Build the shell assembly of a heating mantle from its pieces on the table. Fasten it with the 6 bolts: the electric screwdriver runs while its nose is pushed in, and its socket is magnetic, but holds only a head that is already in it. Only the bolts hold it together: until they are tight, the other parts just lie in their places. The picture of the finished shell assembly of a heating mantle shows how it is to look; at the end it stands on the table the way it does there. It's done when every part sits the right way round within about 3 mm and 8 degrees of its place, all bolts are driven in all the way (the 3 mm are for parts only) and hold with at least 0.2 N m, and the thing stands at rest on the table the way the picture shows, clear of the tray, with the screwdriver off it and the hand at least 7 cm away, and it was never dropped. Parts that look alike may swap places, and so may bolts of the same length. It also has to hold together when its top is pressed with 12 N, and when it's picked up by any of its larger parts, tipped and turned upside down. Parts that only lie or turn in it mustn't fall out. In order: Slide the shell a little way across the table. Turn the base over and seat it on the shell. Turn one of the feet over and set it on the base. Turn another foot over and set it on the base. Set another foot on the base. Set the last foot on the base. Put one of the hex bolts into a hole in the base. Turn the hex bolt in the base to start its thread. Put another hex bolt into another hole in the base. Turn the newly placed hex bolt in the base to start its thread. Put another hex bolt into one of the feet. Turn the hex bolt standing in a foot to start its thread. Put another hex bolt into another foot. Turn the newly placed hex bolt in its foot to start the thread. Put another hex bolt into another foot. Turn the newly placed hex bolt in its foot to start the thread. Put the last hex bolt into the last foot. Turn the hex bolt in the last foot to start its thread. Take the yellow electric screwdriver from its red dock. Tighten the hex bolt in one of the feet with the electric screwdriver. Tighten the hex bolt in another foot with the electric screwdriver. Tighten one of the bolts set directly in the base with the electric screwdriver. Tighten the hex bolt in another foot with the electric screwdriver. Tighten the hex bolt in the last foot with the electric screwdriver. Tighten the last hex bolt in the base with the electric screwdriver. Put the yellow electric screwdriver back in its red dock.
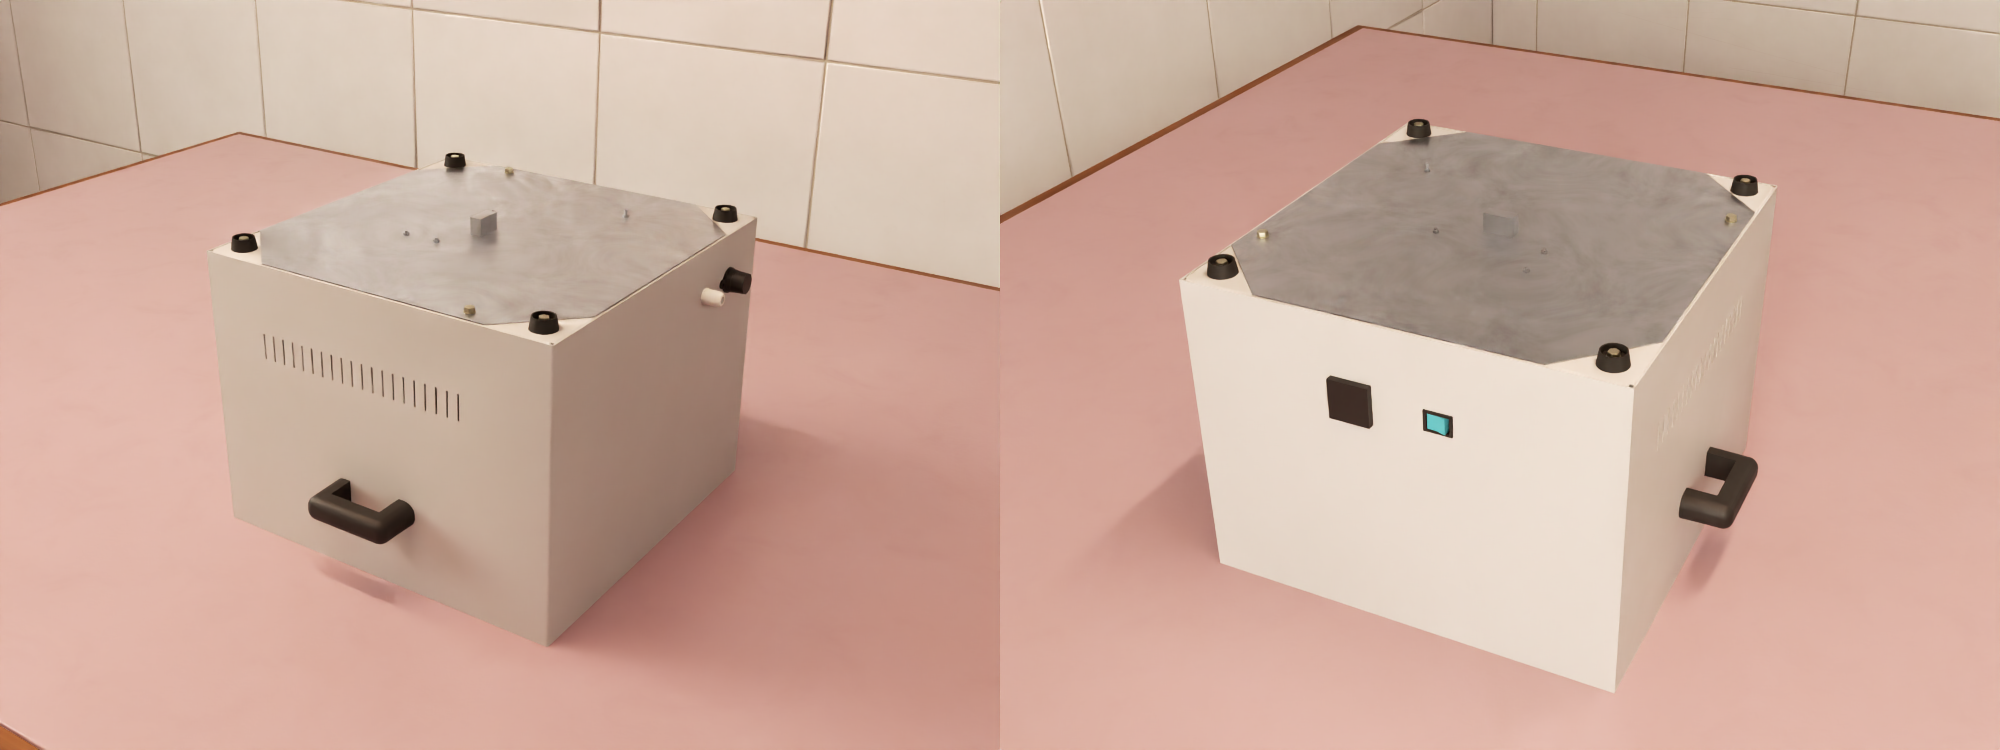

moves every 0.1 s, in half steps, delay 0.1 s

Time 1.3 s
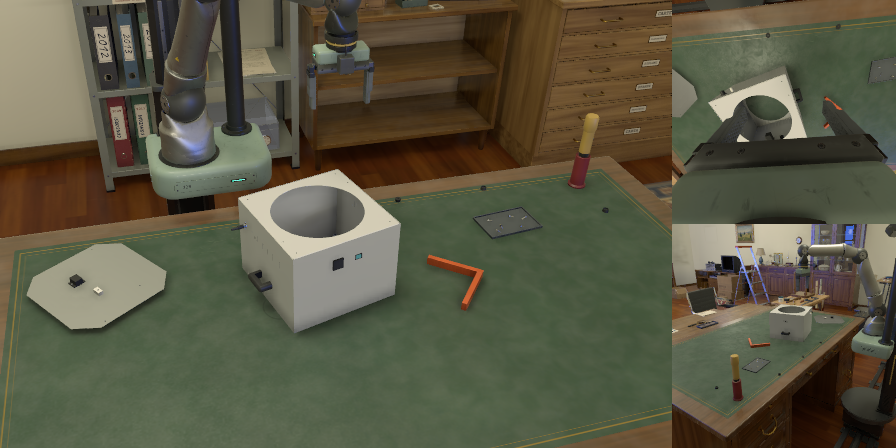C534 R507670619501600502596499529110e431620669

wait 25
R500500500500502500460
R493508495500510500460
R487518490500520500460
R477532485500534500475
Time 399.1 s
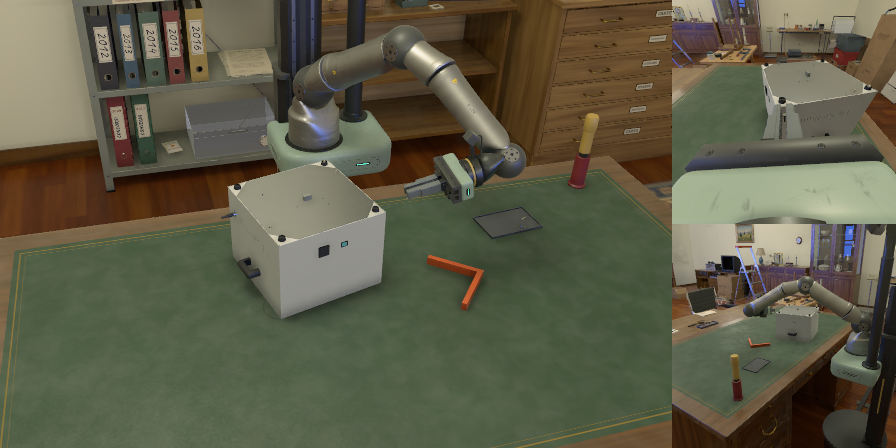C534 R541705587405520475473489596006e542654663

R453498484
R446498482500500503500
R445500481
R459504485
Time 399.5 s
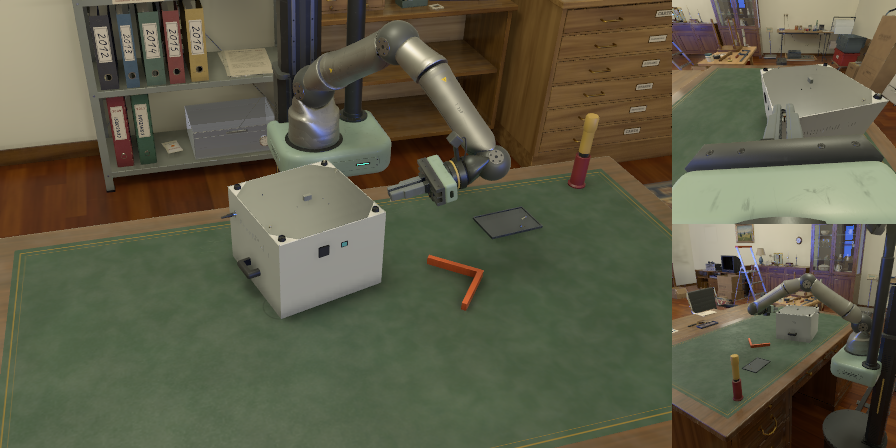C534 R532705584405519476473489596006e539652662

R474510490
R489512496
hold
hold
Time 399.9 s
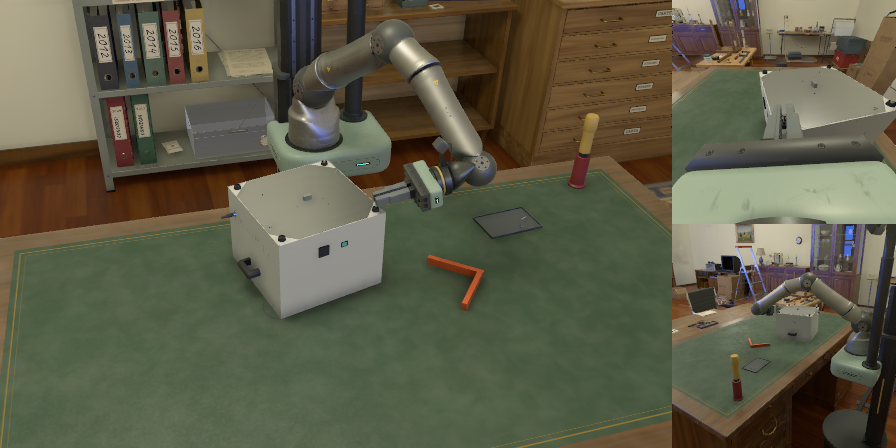C534 R526707581405518475473489596006e537651661

hold
Re513502510
hold
hold
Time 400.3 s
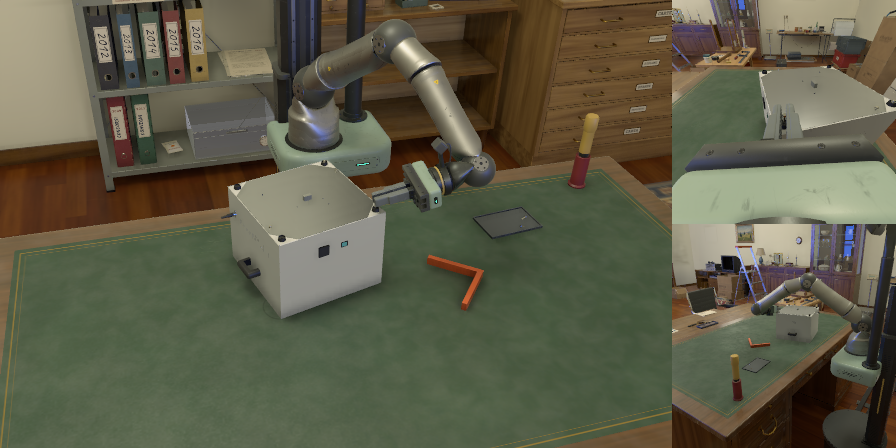C534 R526707581405518476473489596006e538651662

hold
hold
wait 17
R500500500499500498500
R500502500
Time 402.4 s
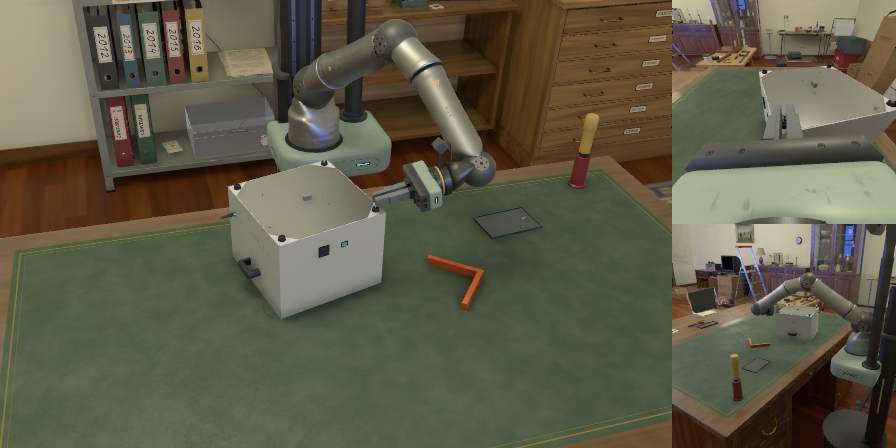C534 R526707581405518475473489596006e538651662

R500506500
R500508500
R500508500
hold
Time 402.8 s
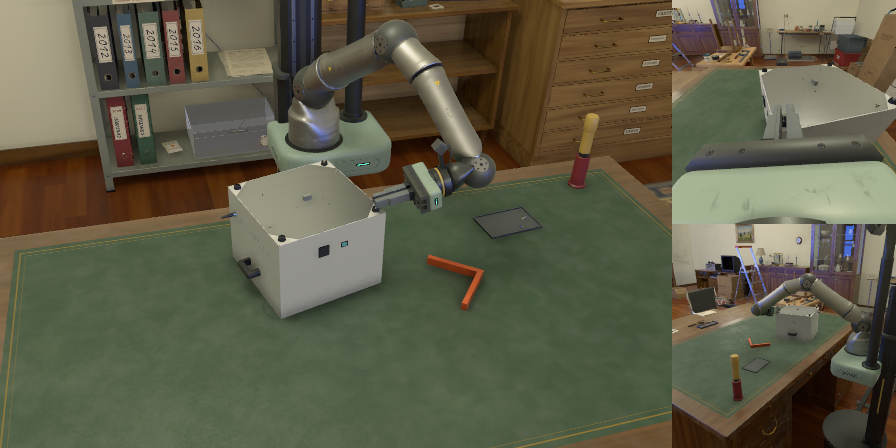C534 R526708581405519475473490596006e538652662

hold
hold
hold
Re508500504
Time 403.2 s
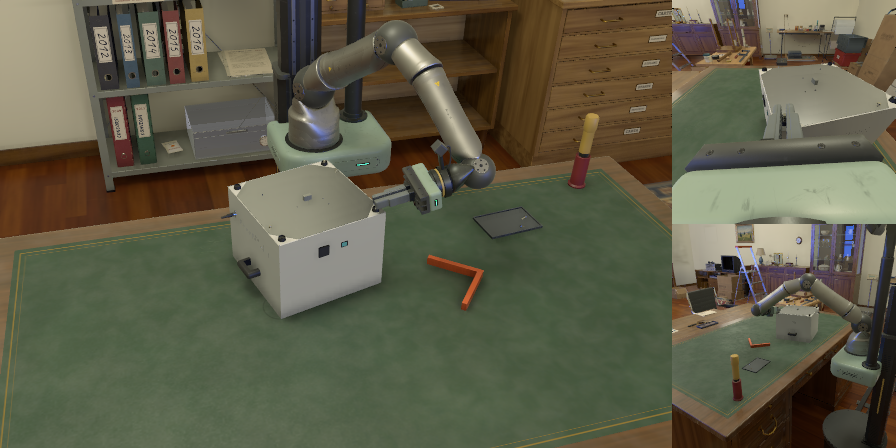C534 R526709581405519475473490596006e538652662

hold
hold
hold
R500502500500500497500
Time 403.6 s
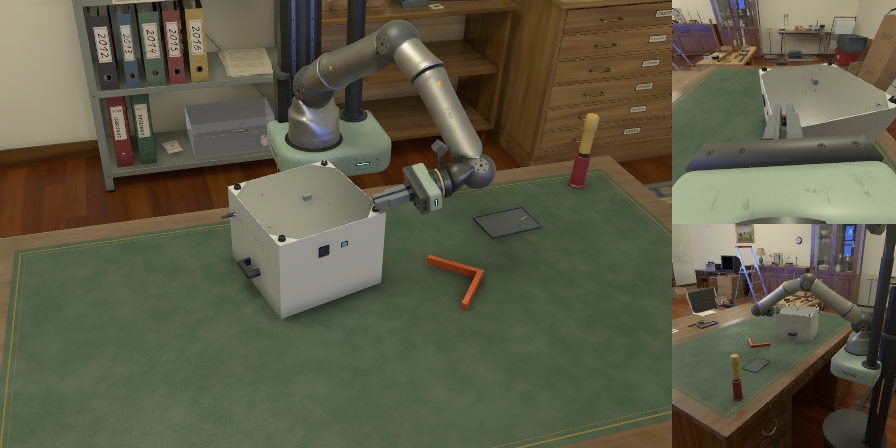C534 R526709581405519475473490596006e539652662

R500504500
R500504500
hold
hold
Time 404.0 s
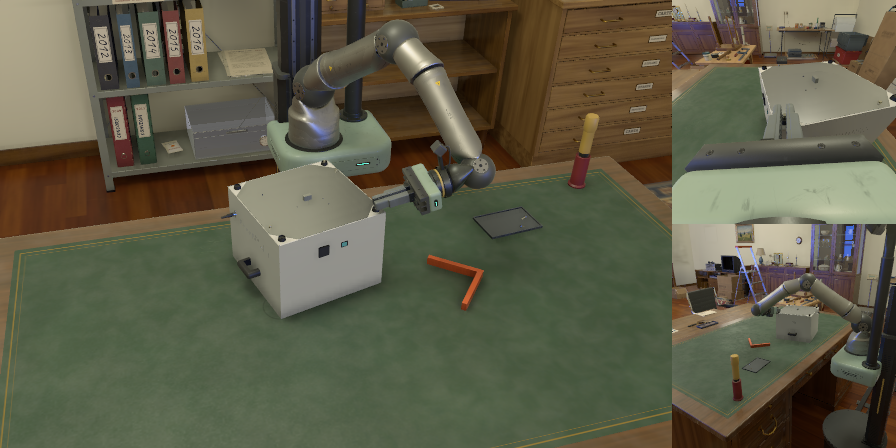C534 R526709581405520475473490596006e539651662

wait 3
R500500500500500500514
R500500500500500500507
hold
hold
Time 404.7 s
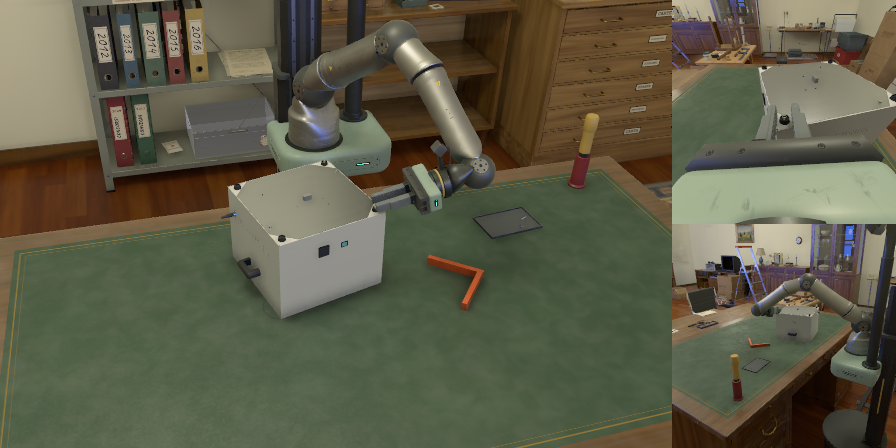C534 R526709581405520475473490596014e539652662

R504498502
R511494504
R518488506
R525484508
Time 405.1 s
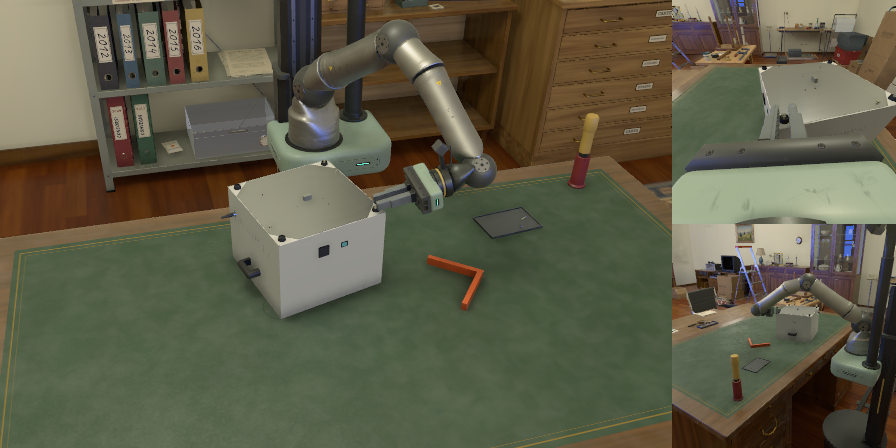C534 R527709582405520475473490596013e540651662

R528484508
R524486506
R514490504
hold
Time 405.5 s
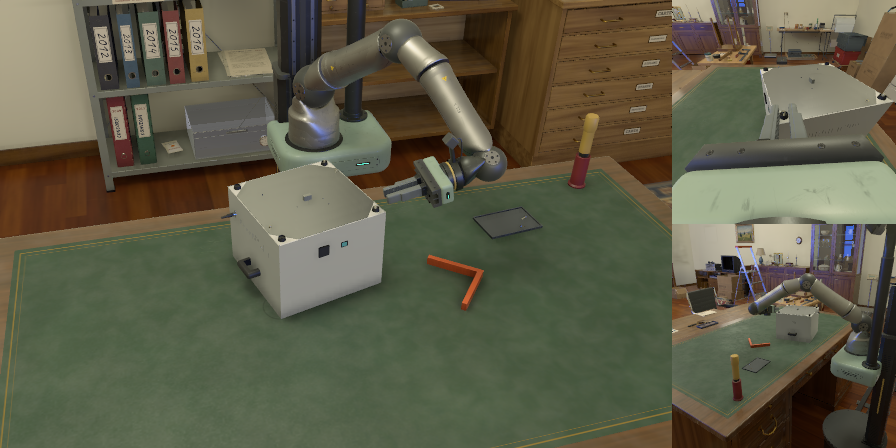C534 R532705583405520475473490596013e541652664

hold
hold
hold
Re513504510
hold
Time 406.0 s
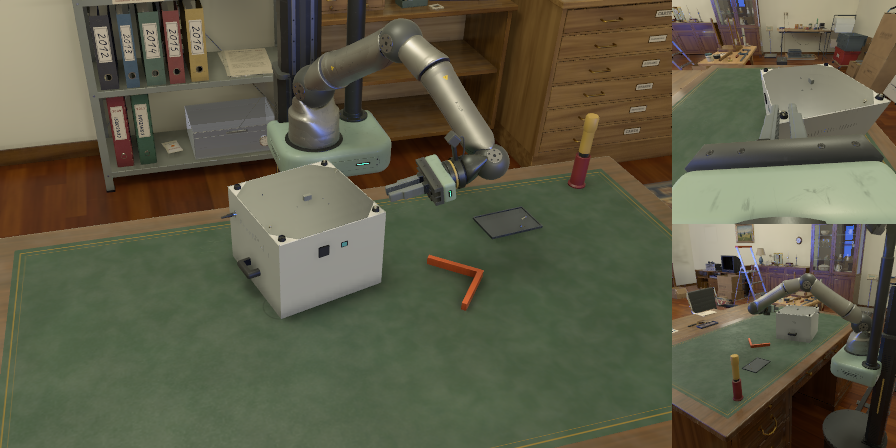C534 R533705584405520476473490596013e541651664

hold
hold
hold
hold
hold
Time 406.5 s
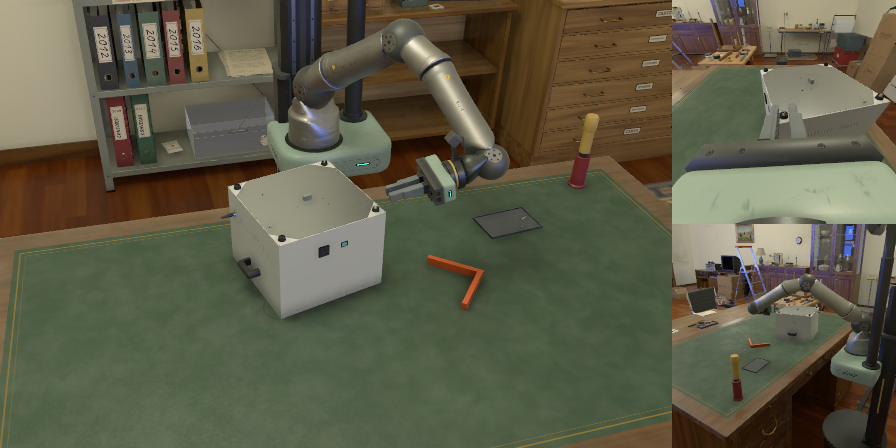C534 R533705584405520475473490596013e543652665

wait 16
R500500500500500497507
R500500500502502490500
R497498500506502479500
R496496498509502467500
R496498498510504455500
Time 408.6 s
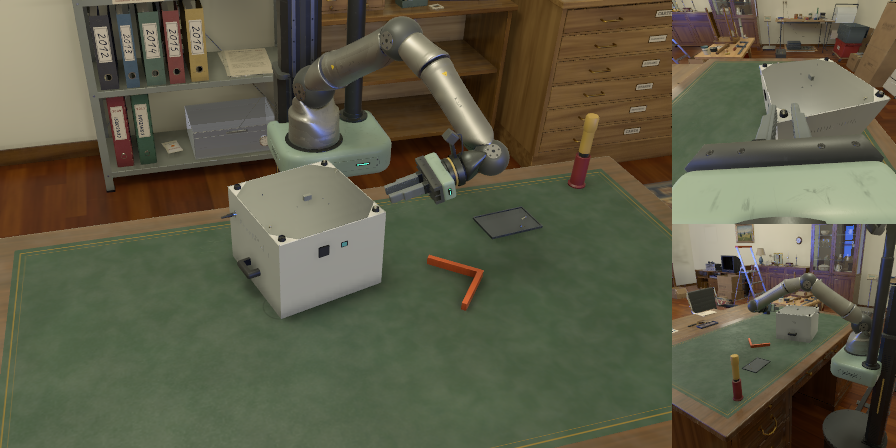C534 R533705584407528477473490596020e541650665

R496500498512504449500
R494500499512504446500
R493500498512502446500
R492500496514502444500
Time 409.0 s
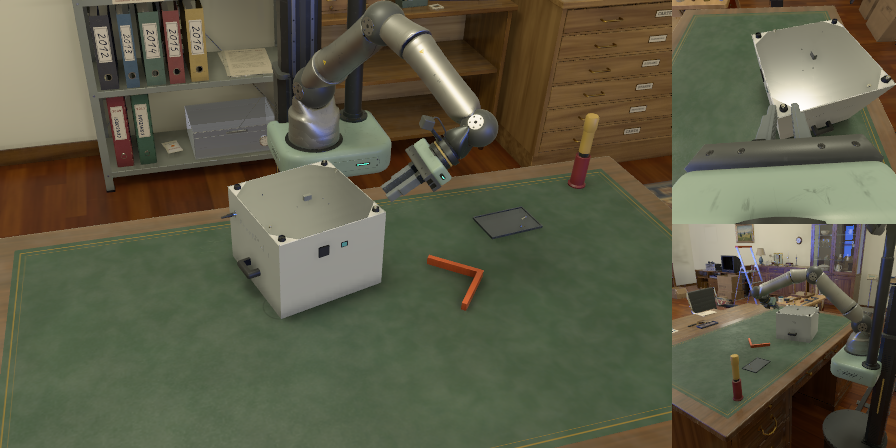C534 R531704583427566484473493596020e526639666

R492498496514502444500
R489498496514502444500
R489500496514502444500
R487502497512502446500
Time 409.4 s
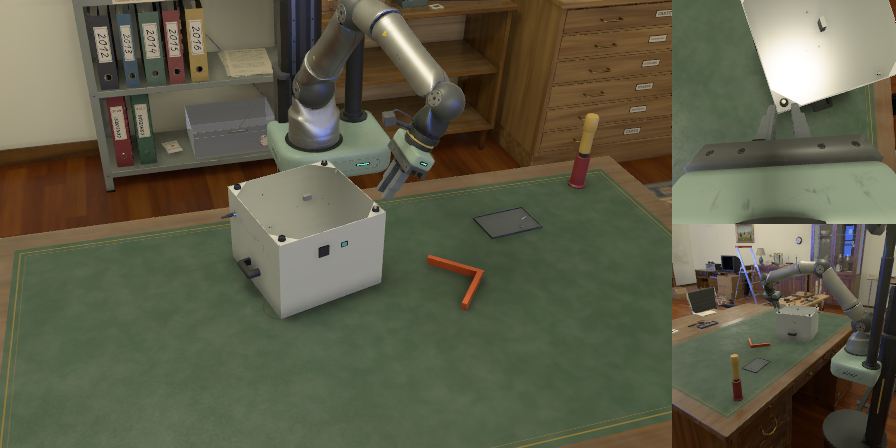C534 R529704582460591493471495596020e511633666

R487504497512502451500
R487502497510500458500
R490504498507500471500
R494502499504500483500
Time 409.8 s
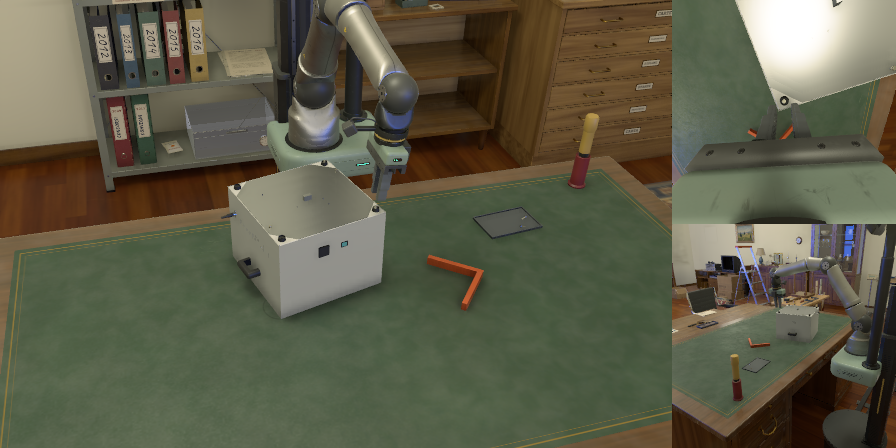C534 R527704582494600500471498596020e500631666

R499502498502500493500
R498500501500500497500
hold
R500500500
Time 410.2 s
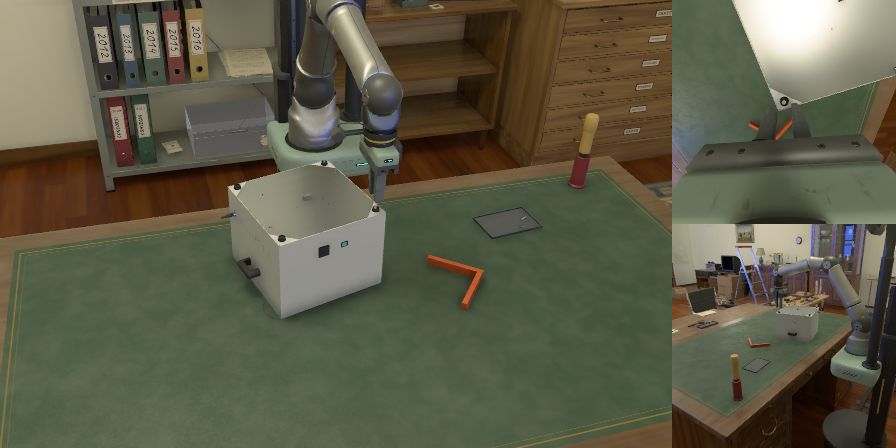C534 R526705582499600501471498596020e499631666

hold
hold
hold
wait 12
R500500500500504500493
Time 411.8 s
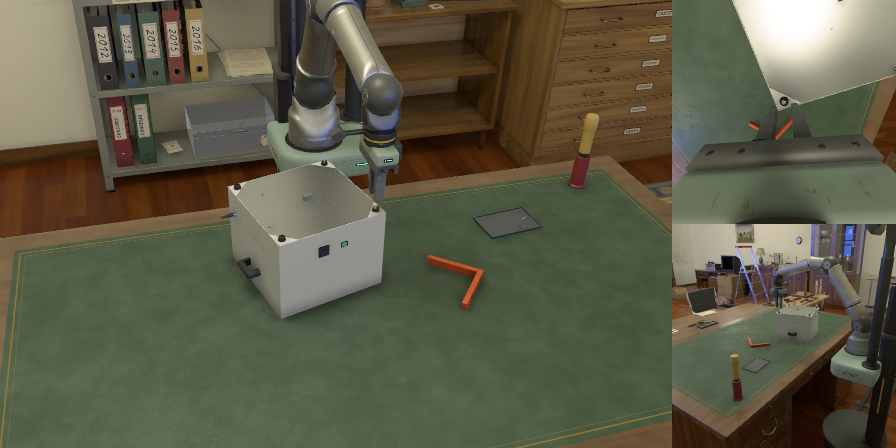C534 R526705582499600501471498596020e499631666

R500502500500536500500
R500502500500570500500
R500502500500586500500
R500502500500590500500
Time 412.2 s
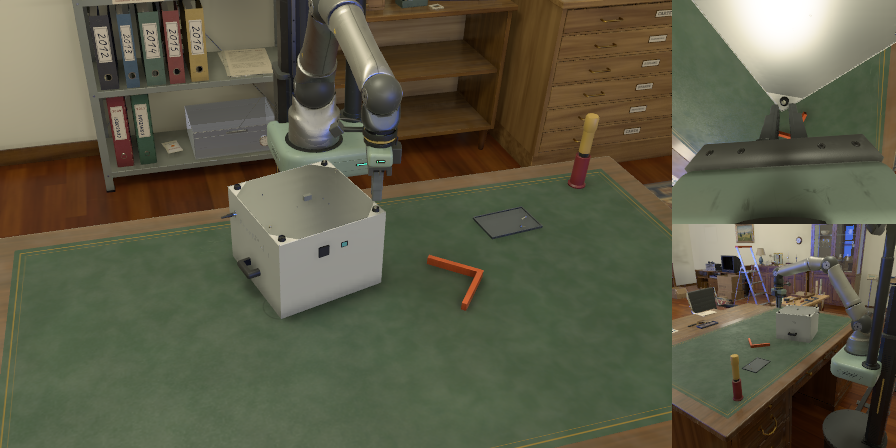C534 R526705582499600502506498600013e500630666

R500504500500590500500
R500504500500590500500
R500504500500584500500
R500512500500552500500
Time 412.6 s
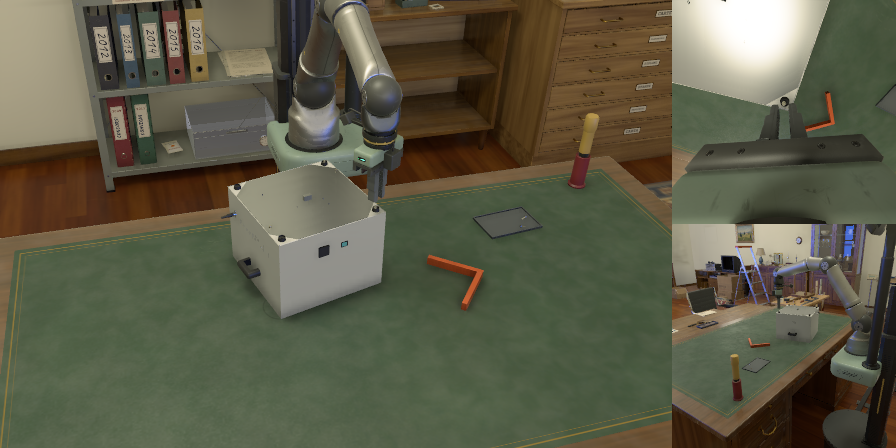C534 R527706581500600502568498573013e504630667

R500520500
R497520500
R497516500
R499512498
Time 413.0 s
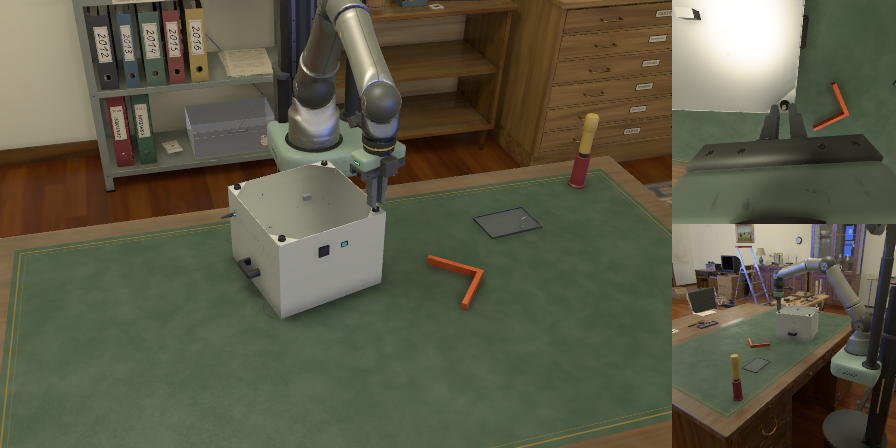C534 R527710581501600502578498562013e505631667

R500510500
hold
hold
hold
hold
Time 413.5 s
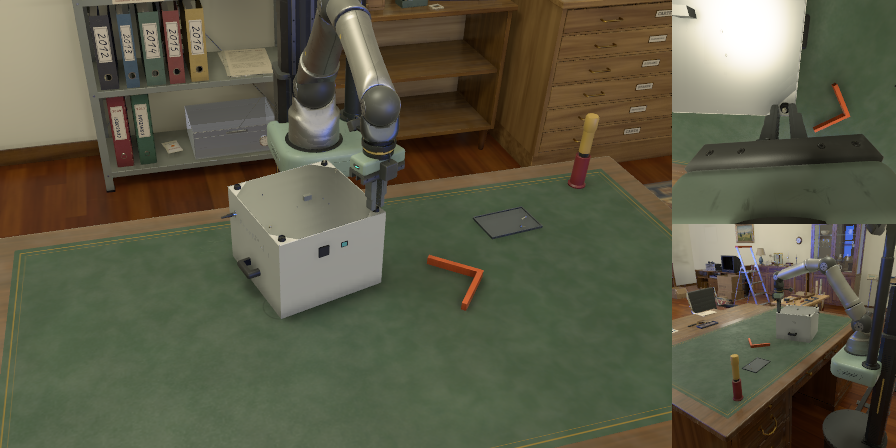C534 R527711581501600502578498562013e505631667

hold
R500500500500500500497
hold
R500500500500500500497
hold
R500500500500500500497
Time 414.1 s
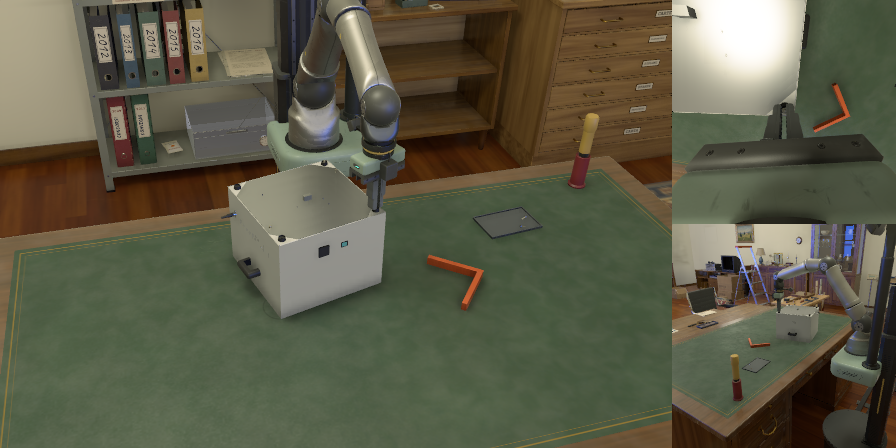C534 R527711581501600502578498562006e505631667

hold
hold
R500500500500500500507
hold
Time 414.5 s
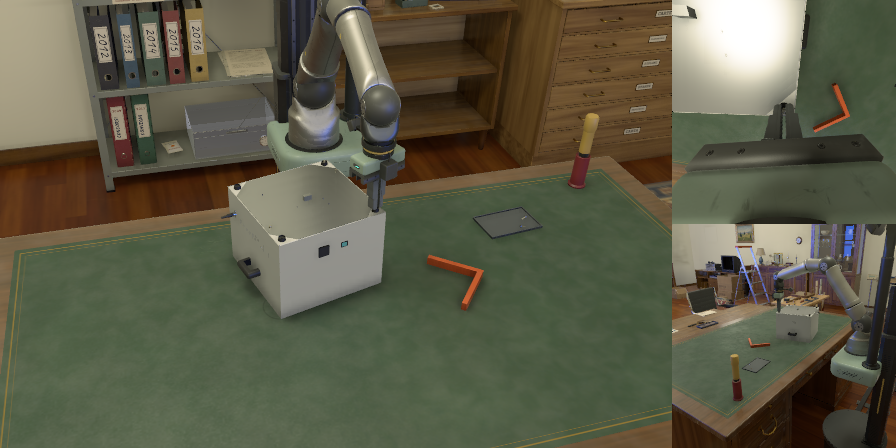C534 R527711581501600502578498562005e505631667

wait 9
R502500499500500500506
hold
R502502499500488500500
R502502499500454500500
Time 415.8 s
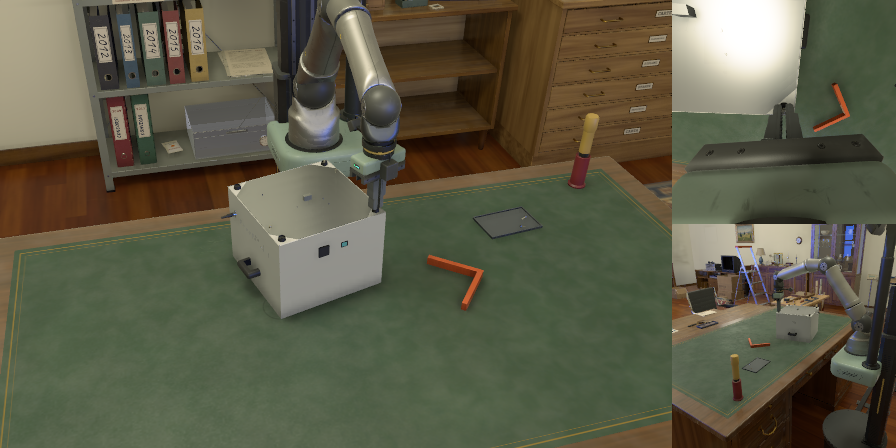C534 R527711581501600502577498563005e505631666

R500502500500422500500
R501504502500410500500
R501504502500408500500
R501504502500408500500
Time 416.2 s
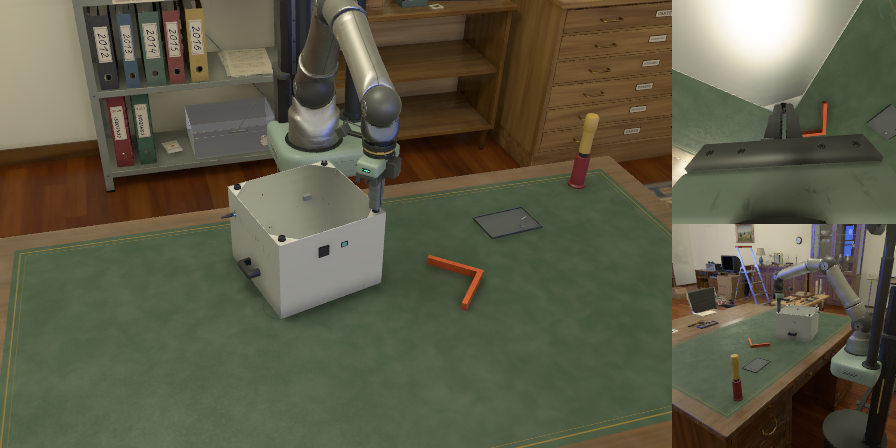C534 R527711582500600502530499595005e501631665

R501504502500406500500
R500504500501406502500
R498504501501408502500
R498504501502408499500
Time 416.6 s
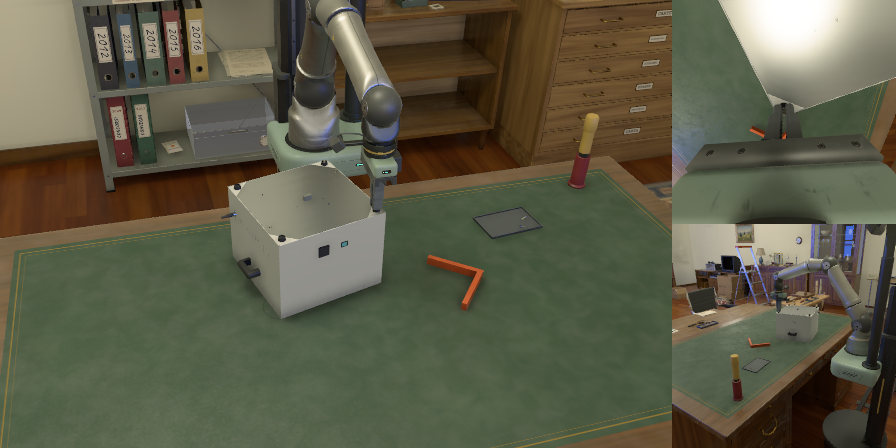C534 R526711582499600501468498595005e498632664

R497504500502408499500
R500502497500408500500
R500502497500408500500
R502502499500408500500
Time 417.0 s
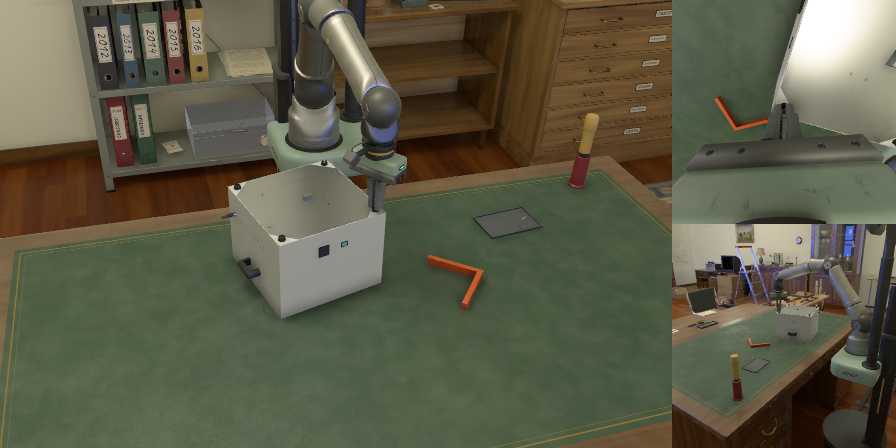C534 R526711581499600501414498551005e494633663

R502502499500408500500
hold
R500502500499524498500
R500504500499576498500
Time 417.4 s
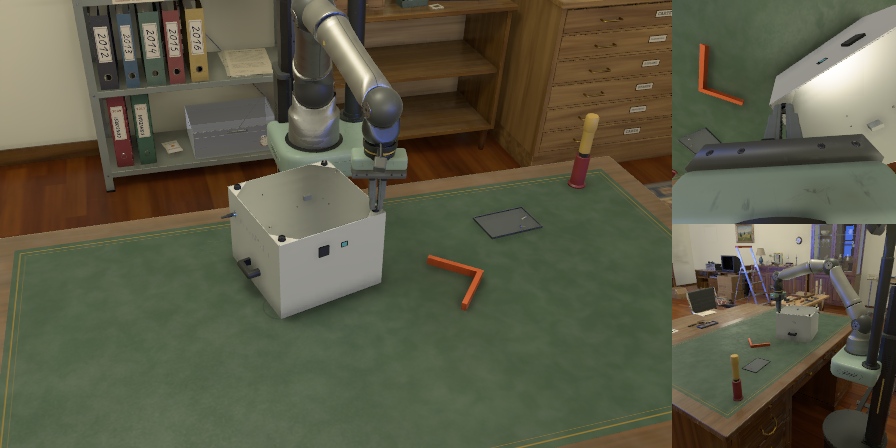C534 R526711581498600500400498495005e491634661

R500504500500592500500
R500504500501592502500
R500504500500592500500
R500504500500592500500
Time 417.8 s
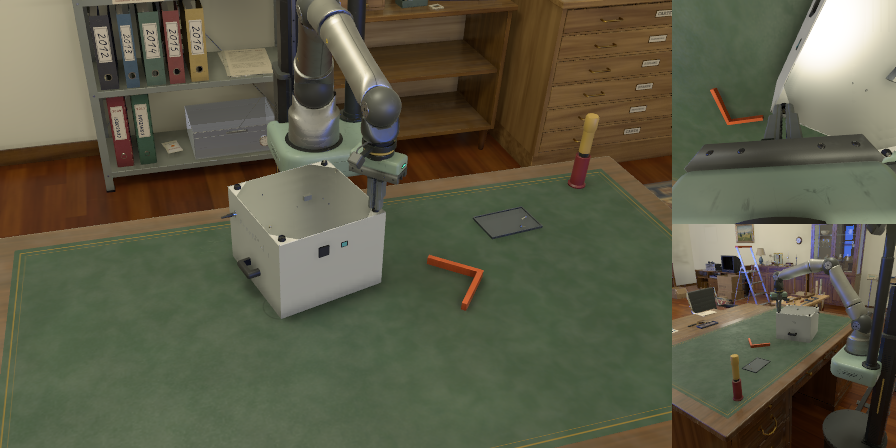C534 R526711581499600501416499555005e494633663

R500504500500594500500
R502504499501594502500
R502504499501592502500
R502504499500592500500
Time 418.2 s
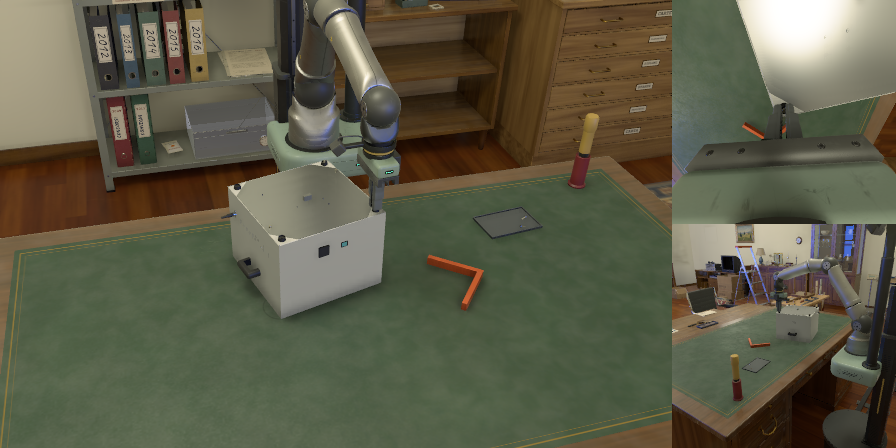C534 R526711582499600502472498596005e498632664

R502504499500592500500
R502504499500592500500
R502504499498594501500
R502504499498594501500
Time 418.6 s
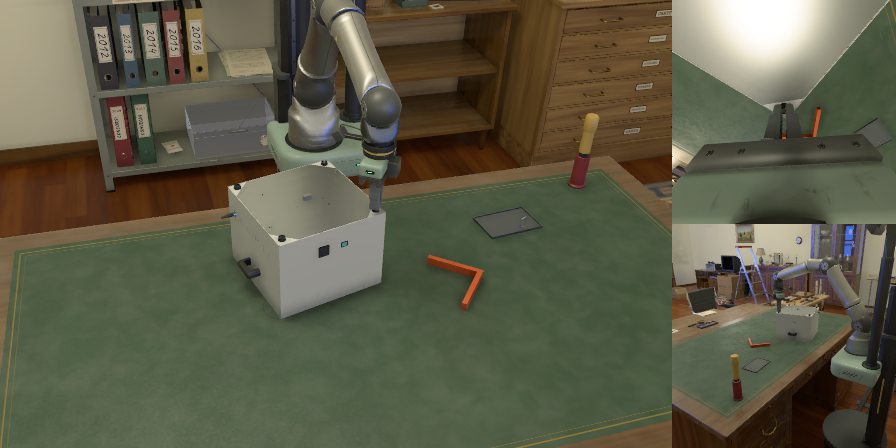C534 R527711582500600503540497592005e502632665

R502504499499592498500
R502504499499592498500
R500504500500594500500
R500504500501594502500
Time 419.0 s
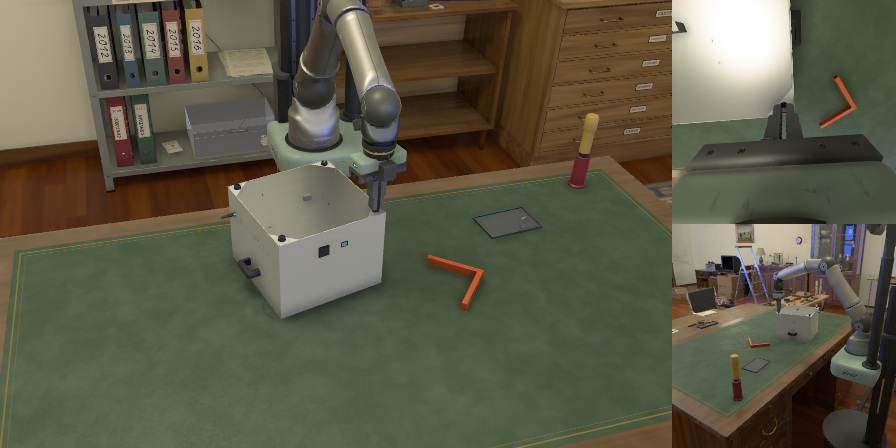C534 R527711581501600501590498544006e506631667

R500504500500592500500
R499504498500592500500
R500504500502592499500
R502504499500592500500
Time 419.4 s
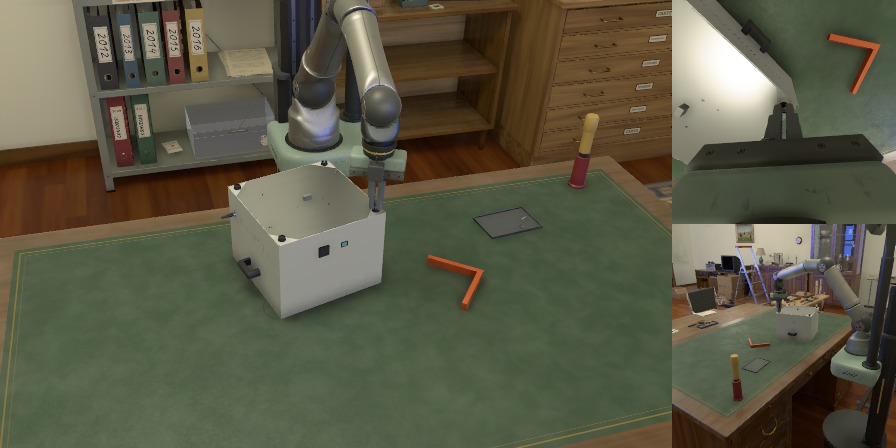C534 R527711581502600501597498475005e510632668

R502504499500592500500
R502504499500592500500
R502504499500592500500
R502502499500592500500
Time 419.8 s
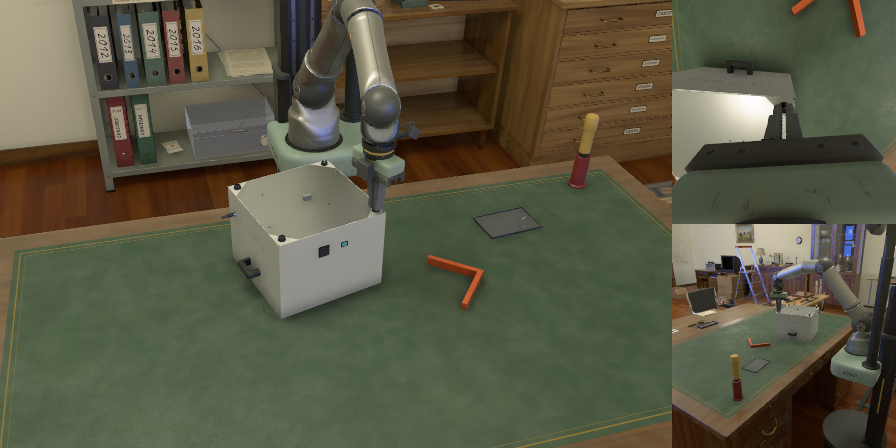C534 R526711581502600500550499414005e515633668

R502502499500594500500
R502502499498592501500
R502502499497592500500
R502502499499592498500
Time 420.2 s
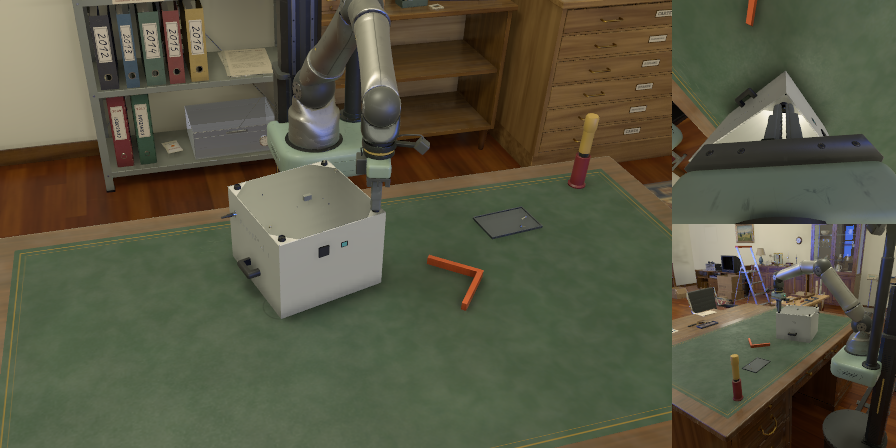C534 R526711581501600499491500400005e519633669

R502502499500592500500
R502502499500592500500
R502502499498592501500
R500502497498592501500
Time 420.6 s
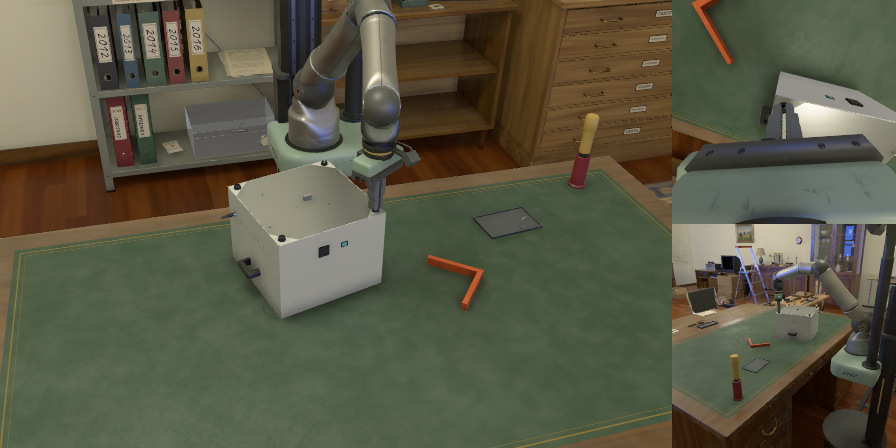C534 R526711581500600499428500430005e523635670

R500502497500578500500
R500502497499542498500
hold
hold
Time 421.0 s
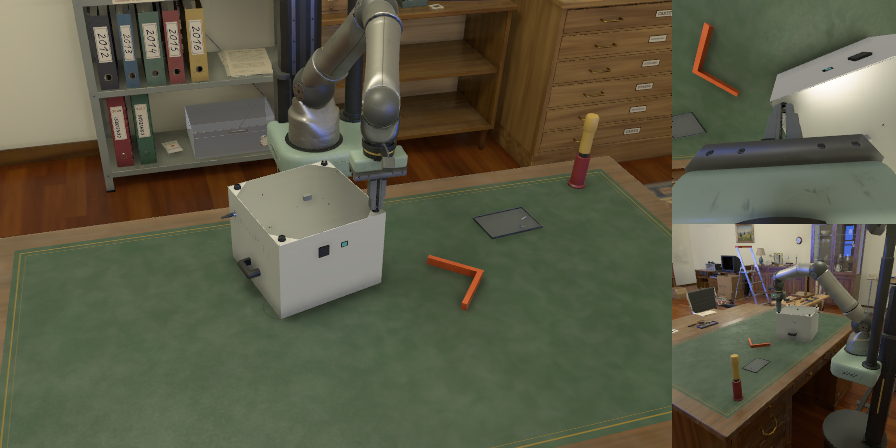C534 R526711581500600500403500476005e527636670

hold
Re490496498
R500502497498500501490
R500498497
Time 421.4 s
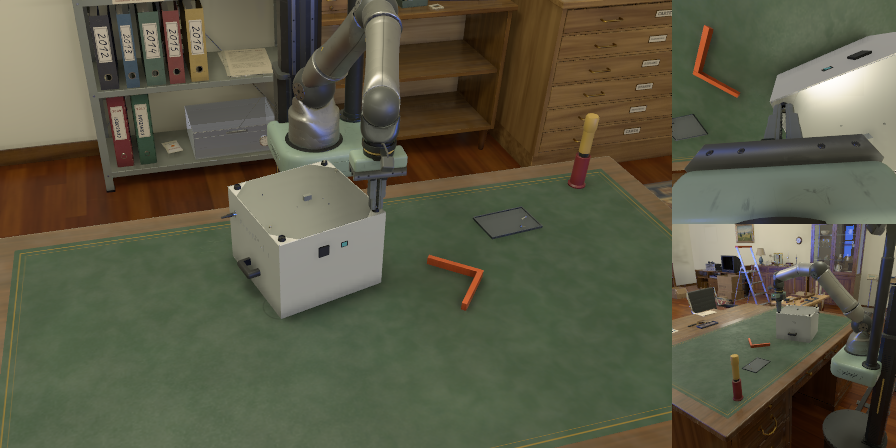C534 R526711581500600499403499477005e526636670

R500494497
hold
hold
hold
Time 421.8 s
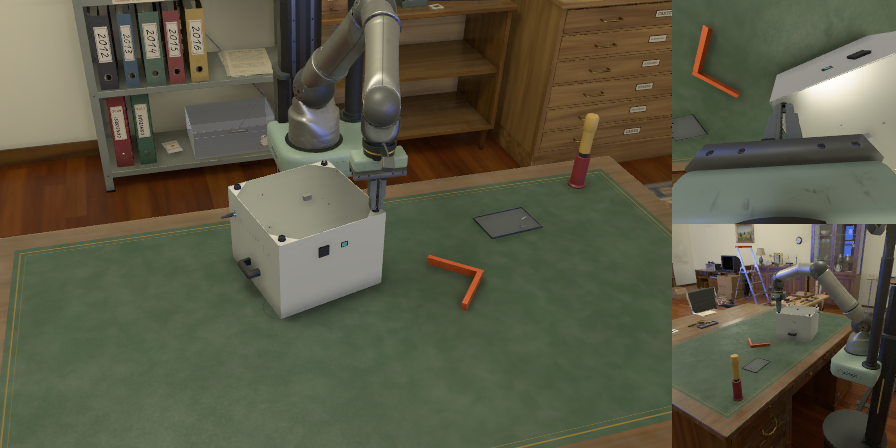C534 R526711581499600500403499477005e526636670

hold
hold
hold
hold
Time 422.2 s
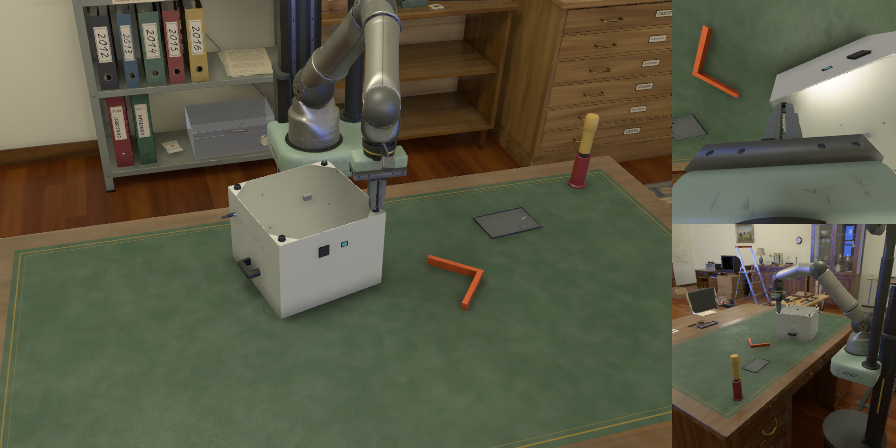C534 R526711581499600500403499477005e526636670

hold
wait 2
R500494497500500500514
hold
hold
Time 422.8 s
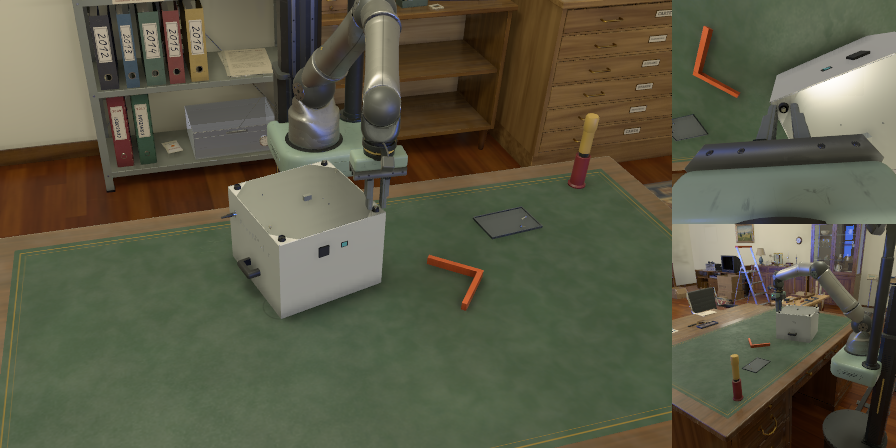C534 R526711581499600500403499477019e526636670

hold
R501496502
R501486502
R500476500
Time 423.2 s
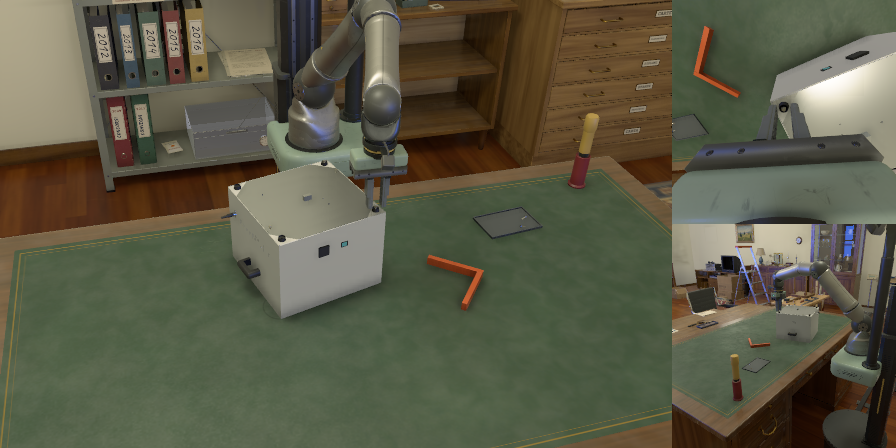C534 R526710581499600500403499477019e525636670

R500474500
R500478500
R500488500
R500496500
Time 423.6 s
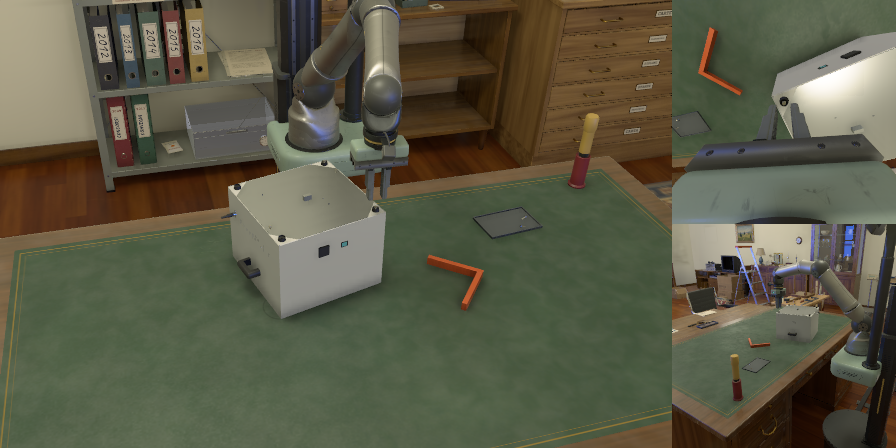C534 R526705581499600499403499477019e525635671

hold
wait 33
R501498502500498500504
R513494510499492498500
R529490520499484498500
